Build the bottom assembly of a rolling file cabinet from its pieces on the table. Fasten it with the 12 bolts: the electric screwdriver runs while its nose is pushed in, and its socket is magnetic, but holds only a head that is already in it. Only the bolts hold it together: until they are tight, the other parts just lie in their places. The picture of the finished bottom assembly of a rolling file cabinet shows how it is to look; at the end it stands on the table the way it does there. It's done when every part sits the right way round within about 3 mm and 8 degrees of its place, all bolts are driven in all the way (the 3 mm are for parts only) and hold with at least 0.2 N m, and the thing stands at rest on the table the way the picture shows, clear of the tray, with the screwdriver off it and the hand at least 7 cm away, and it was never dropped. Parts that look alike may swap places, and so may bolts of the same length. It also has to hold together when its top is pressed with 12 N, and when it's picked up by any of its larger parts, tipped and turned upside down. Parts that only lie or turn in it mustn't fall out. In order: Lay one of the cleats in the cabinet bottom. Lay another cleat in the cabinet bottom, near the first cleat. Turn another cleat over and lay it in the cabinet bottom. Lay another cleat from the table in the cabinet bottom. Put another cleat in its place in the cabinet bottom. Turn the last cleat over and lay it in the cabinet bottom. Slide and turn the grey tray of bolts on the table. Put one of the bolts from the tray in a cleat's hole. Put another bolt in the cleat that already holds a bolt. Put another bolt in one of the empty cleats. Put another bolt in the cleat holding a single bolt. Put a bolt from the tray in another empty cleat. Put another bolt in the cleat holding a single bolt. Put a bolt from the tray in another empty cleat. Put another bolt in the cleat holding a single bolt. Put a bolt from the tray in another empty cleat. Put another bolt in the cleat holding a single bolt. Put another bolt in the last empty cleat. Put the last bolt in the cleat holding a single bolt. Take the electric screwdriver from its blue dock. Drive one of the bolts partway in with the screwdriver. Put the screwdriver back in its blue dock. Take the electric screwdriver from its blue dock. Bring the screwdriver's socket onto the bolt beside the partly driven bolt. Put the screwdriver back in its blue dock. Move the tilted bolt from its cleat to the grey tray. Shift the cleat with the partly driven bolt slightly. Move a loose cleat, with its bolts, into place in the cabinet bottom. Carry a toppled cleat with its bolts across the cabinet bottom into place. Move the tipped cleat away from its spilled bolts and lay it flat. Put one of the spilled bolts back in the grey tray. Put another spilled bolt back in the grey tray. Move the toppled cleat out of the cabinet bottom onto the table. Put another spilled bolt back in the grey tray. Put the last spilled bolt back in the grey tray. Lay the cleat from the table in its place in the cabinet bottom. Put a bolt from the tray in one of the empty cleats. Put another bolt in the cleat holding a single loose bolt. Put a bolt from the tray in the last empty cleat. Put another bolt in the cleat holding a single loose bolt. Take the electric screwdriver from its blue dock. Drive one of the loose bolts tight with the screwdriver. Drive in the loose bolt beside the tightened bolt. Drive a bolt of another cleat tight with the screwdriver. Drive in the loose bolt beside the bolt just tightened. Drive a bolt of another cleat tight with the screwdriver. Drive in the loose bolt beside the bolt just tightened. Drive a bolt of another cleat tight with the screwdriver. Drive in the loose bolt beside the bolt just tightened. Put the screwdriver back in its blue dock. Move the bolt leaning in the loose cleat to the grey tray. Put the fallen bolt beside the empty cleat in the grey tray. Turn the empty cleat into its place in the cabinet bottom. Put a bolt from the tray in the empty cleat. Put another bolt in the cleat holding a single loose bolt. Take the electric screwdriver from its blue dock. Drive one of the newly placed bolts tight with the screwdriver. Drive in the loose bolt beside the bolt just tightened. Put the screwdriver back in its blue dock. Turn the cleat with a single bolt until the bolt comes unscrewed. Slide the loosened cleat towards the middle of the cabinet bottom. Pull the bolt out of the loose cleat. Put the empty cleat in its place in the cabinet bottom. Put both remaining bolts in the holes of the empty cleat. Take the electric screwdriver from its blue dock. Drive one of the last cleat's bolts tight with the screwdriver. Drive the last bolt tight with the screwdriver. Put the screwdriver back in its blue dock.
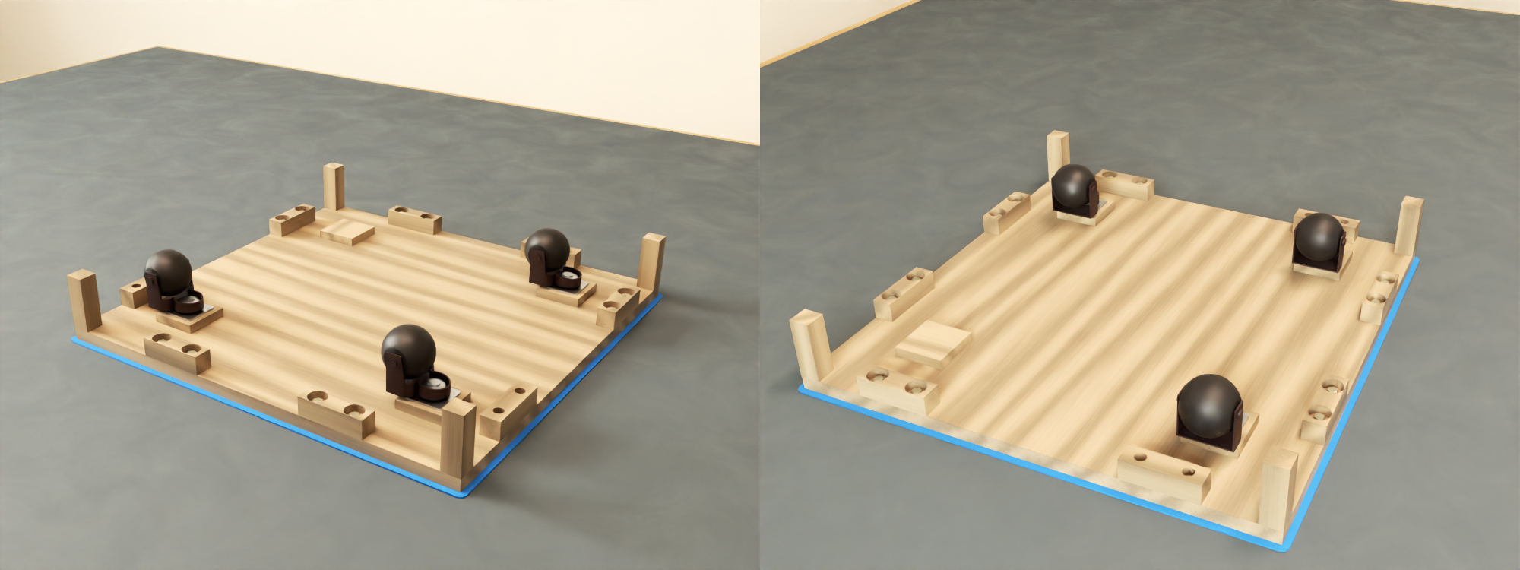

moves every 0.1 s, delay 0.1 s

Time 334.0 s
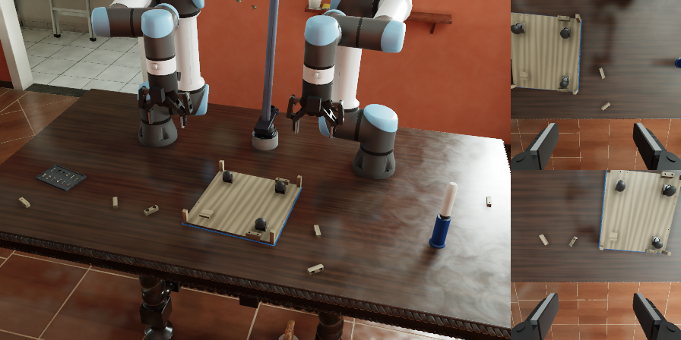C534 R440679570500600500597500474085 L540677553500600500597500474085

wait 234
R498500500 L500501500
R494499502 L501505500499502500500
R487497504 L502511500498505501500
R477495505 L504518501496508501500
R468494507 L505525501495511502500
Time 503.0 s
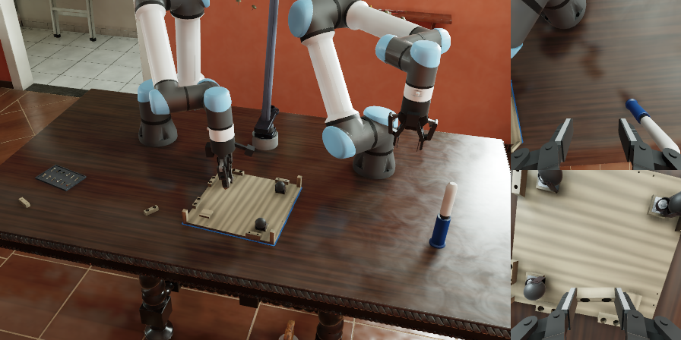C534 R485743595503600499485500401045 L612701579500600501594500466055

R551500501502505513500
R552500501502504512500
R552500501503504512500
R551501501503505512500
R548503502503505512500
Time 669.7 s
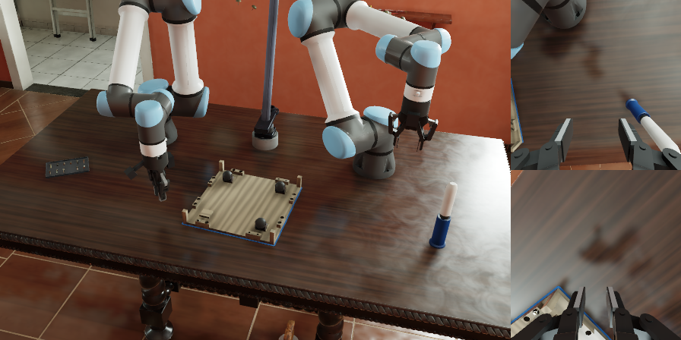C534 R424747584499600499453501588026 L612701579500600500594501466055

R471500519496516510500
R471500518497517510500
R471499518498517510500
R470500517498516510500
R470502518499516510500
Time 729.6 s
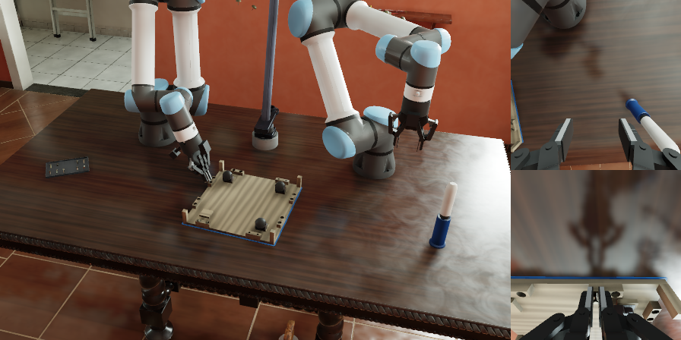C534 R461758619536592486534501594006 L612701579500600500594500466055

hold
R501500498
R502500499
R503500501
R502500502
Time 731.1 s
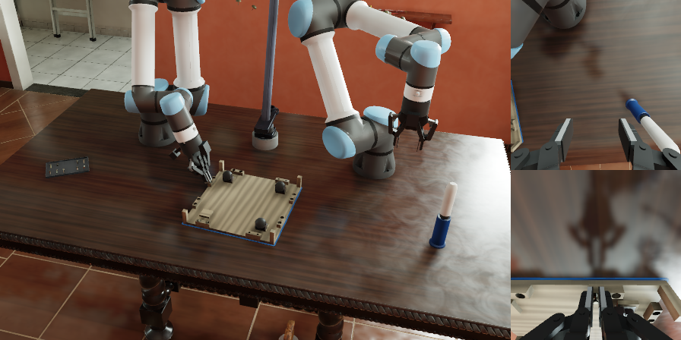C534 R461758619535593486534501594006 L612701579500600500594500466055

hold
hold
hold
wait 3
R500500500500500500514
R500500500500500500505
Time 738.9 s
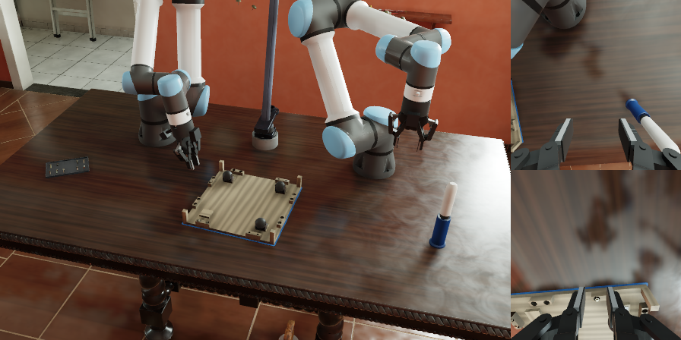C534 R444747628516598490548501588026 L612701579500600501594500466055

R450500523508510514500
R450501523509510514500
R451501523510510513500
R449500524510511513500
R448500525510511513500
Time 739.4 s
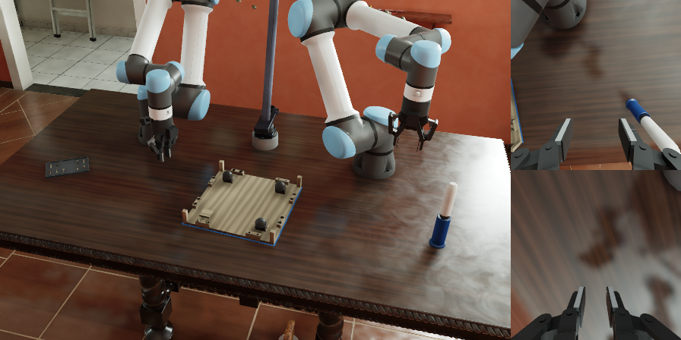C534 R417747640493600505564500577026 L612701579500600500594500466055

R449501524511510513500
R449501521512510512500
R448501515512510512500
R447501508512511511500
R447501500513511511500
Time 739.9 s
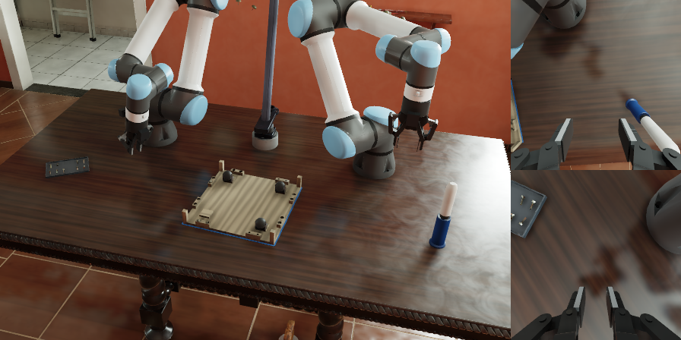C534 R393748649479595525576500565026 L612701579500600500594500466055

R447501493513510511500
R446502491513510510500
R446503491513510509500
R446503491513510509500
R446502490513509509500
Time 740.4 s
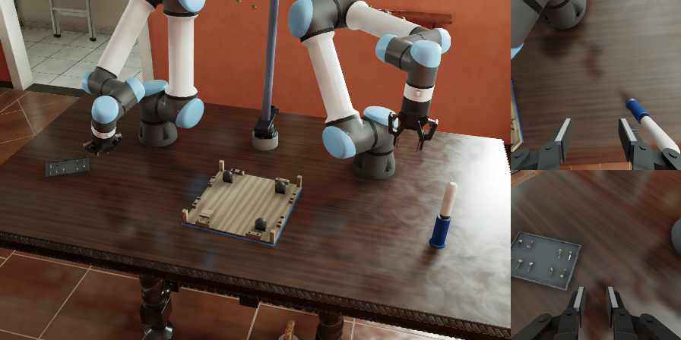C534 R364749646472582551587499549026 L612701579500600500594500466055

R447502490514509508500
R447503490514510507500
R450507490514510506500
R455511491514509505500
R464514493512508504500
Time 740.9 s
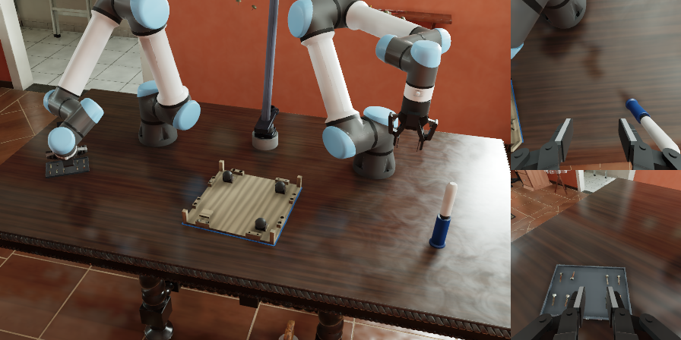C534 R334751641477561576596500530026 L612701579500600500594500466055

R473515494510506504500
R483514497507504503500
R492512499504503501500
hold
hold
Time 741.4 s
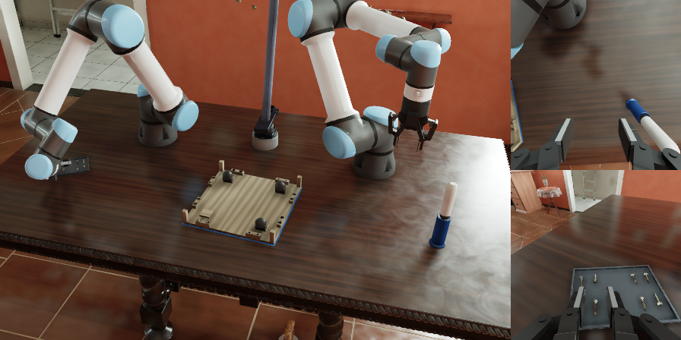C534 R326757639481551584598500522026 L612701579500600500594500466055

hold
hold
hold
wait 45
R500501501500500500485
R499501503
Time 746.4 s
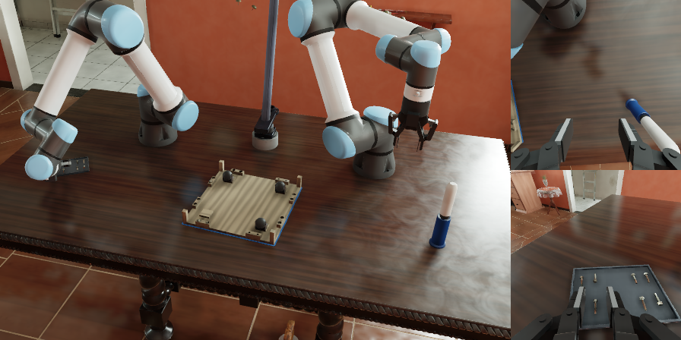C534 R326757639481551584598500522015 L612701579500600500594500466055

R498502507
R496503513
R496505517
R496506518
R496506516
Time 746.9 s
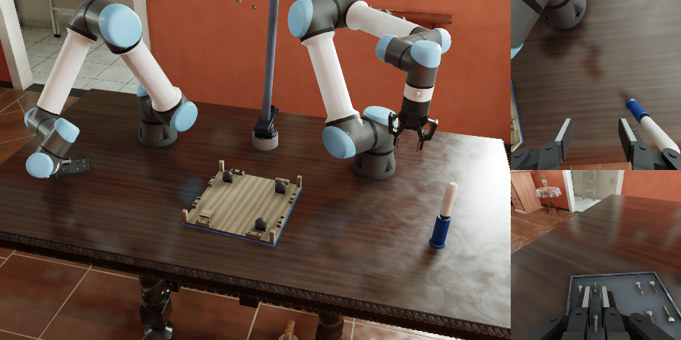C534 R325759645481551584598500522011 L612701579500600500594500466055

R497507511
R499507505
R500505501
R499503500
hold
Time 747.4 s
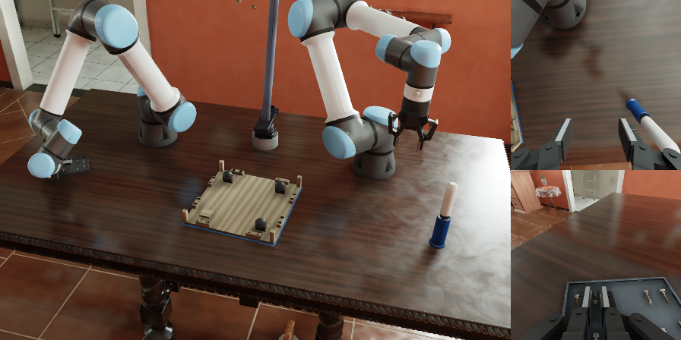C534 R323762649481551584598500522011 L612701579500600500594500466055

hold
hold
R500500500500500500489
hold
hold
hold
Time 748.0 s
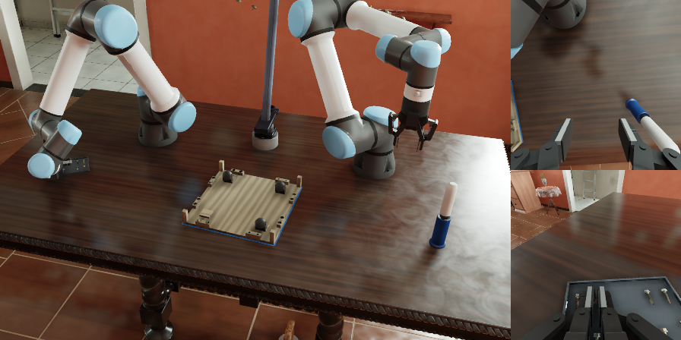C534 R323763649481551584598500522006 L612701579500600500594500466055

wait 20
R500499500
R500497500
R502494500
R507491499498499500500
R514488497496497499500
R525485495493494498500
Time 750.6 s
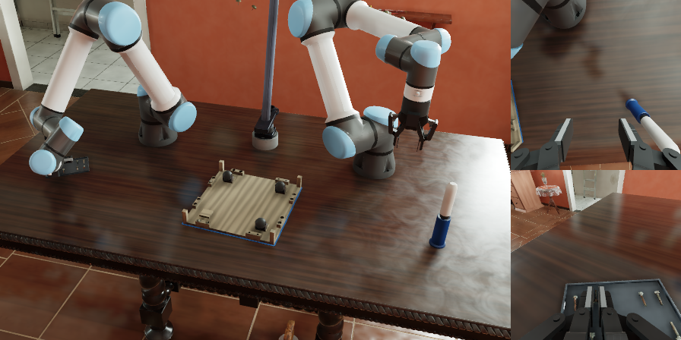C534 R326759649480554582597500524006 L612701579500600501594500466055

R536485494490492497500
R545486493487491496500
R549488492486490495500
R550489492485490494500
R551490492485490492500
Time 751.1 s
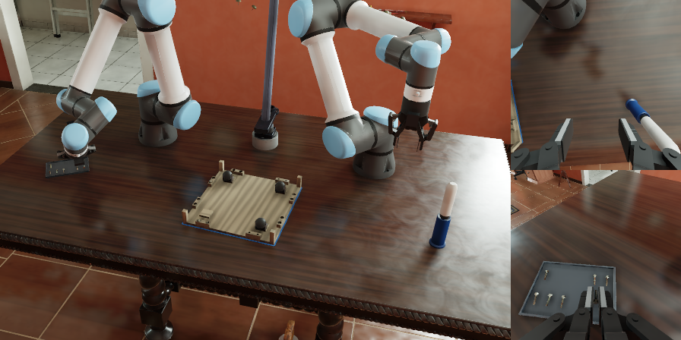C534 R350752645471572563591501541006 L612701579500600501594500466055

R552491492486489492500
R553492492486489491500
R554493491486490491500
R553495491487490490500
R554495490488489489500
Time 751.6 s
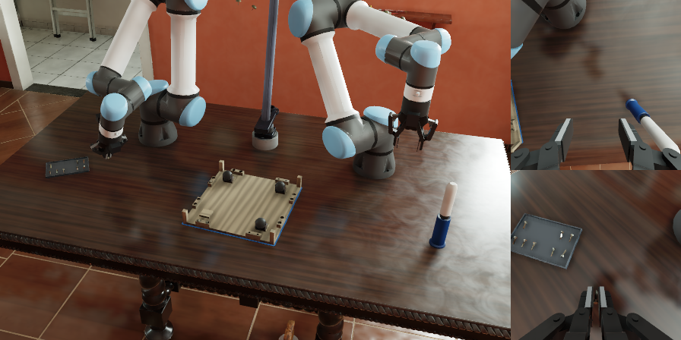C534 R379747640472589536581502559006 L612701579500600501594500466055

R556495490488489488500
R555496491488490488500
R554498492488490487500
R554500492489489487500
R553502492489489487500
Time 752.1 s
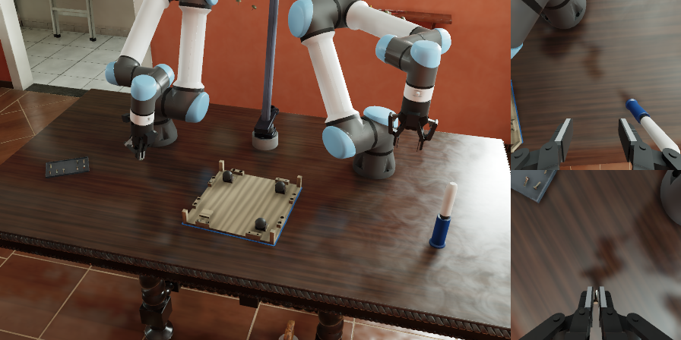C534 R408746635486598511567501574006 L612701579500600501594500466055

R554502492490490486500
R554502491490489485500
R554504491491489485500
R554506492492489485500
R555507492492489484500
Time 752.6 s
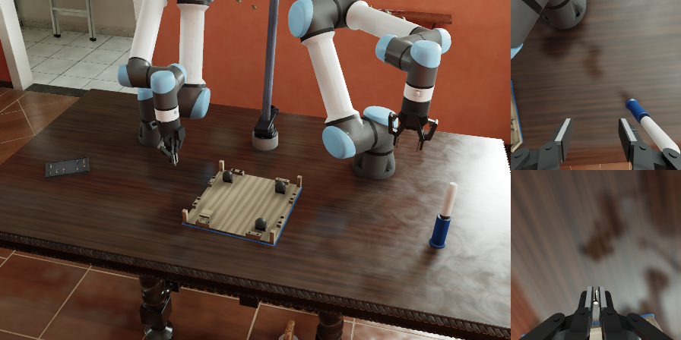C534 R438748630509599494550501586006 L612701579500600501594500466055

R554507491492489484500
R547506491494491486500
R540505492495492487500
R528504495496494490500
R518503497498497494500
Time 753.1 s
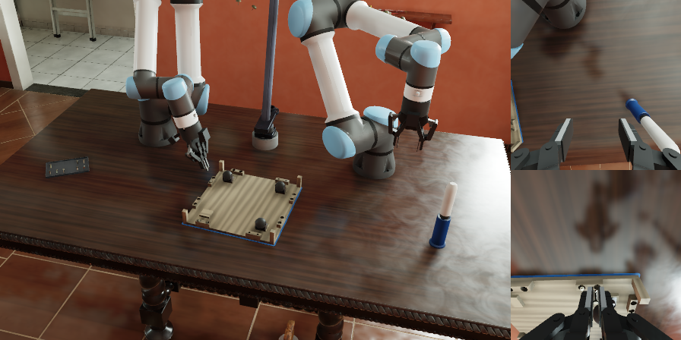C534 R461751627532594487535501594006 L612701579500600500594500466055

R509502498499499496500
hold
hold
hold
hold
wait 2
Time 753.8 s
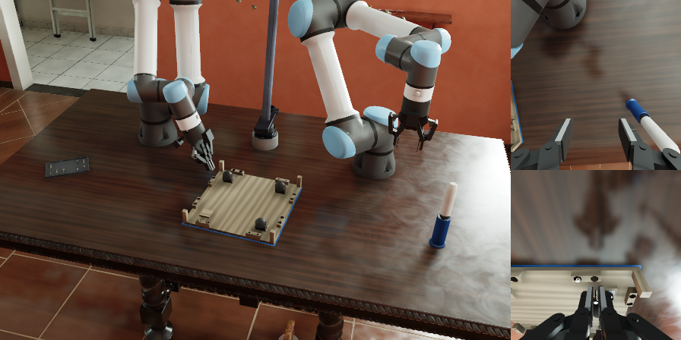C534 R463751626536592486534501594006 L612701579500600500594500466055

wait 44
R500502499
R500505499
R500506499
R500506500
R500506500
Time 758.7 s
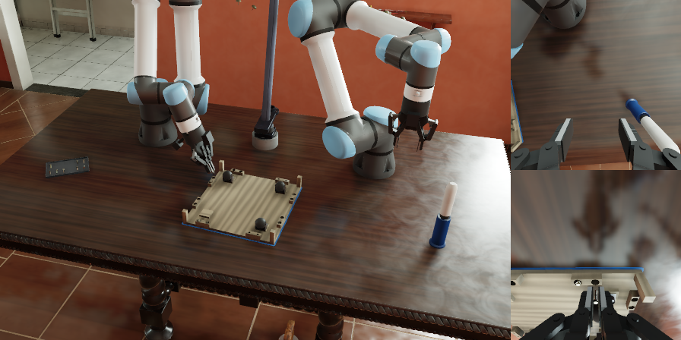C534 R463753626536592486534500594006 L612701579500600500594500466055

R500506499
R500505499
R500505500
R499506500
R499507500
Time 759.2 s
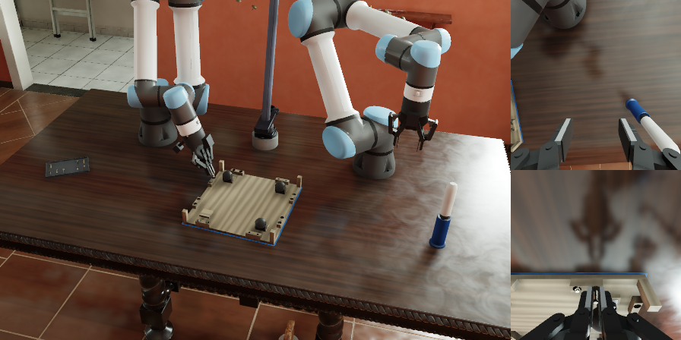C534 R463757625536592486534501594006 L612701579500600500594500466055

R500506500
R500505500
hold
R500500500
R500499499
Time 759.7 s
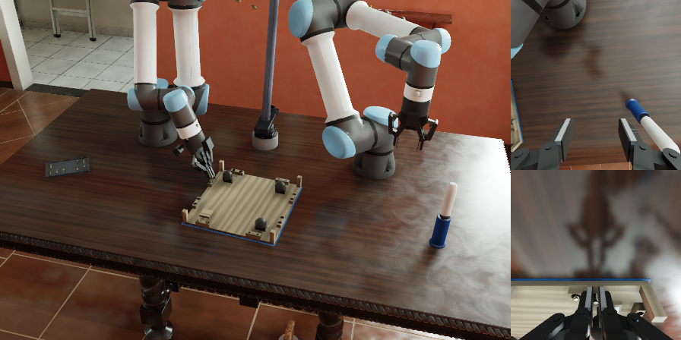C534 R463758625536592486535500594006 L612701579500600500594500466055

hold
R500500500
hold
hold
hold
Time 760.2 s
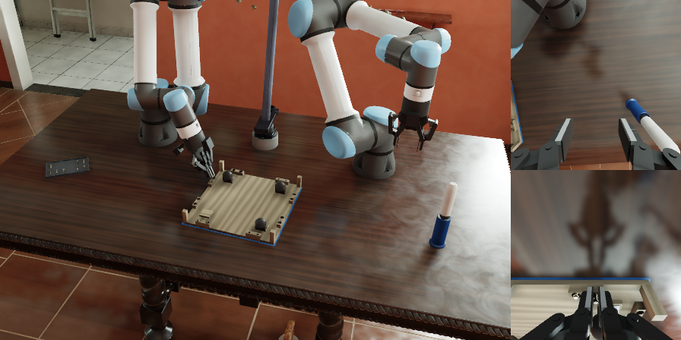C534 R463758625536592486535501594006 L612701579500600500594500466055

hold
hold
R501502500
R502502501
R501501501
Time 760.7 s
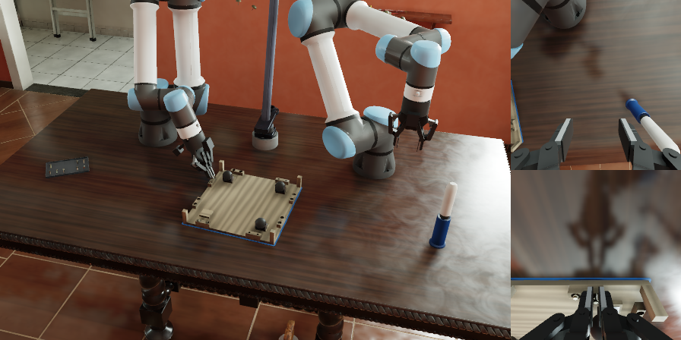C534 R463759626536592486534501594006 L612701579500600500594500466055

R500501500
hold
hold
hold
hold
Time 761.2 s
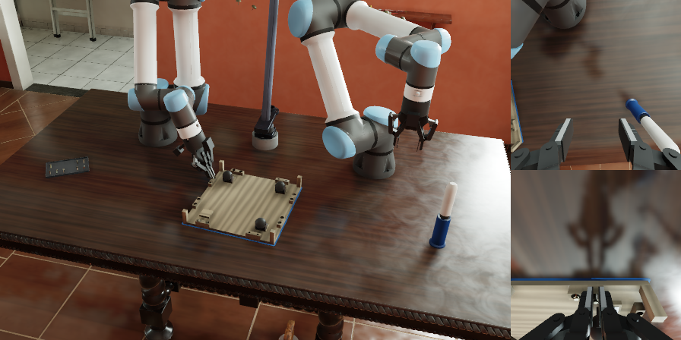C534 R463759626536592486534500594006 L612701579500600500594500466055

hold
hold
hold
hold
hold
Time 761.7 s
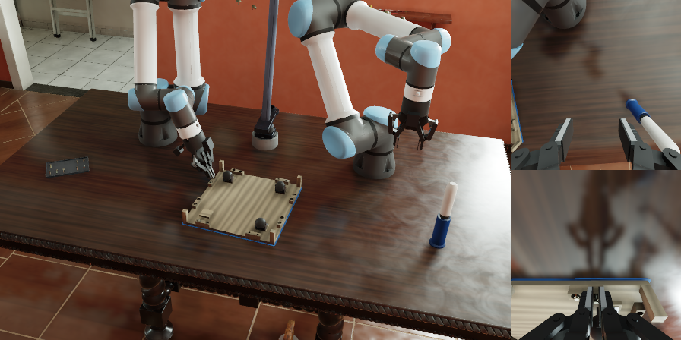C534 R463759626536592486534500594006 L612701579500600500594500466055

R500500500500500500515
R500500500500500501505
hold
hold
hold
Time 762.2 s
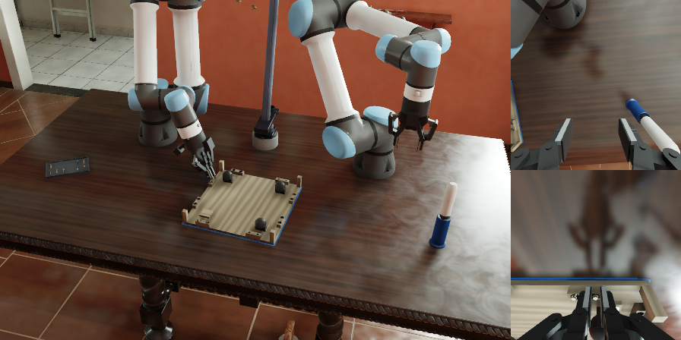C534 R463759626535593486534501594011 L612701579500600500594500466055

hold
hold
hold
hold
hold
hold
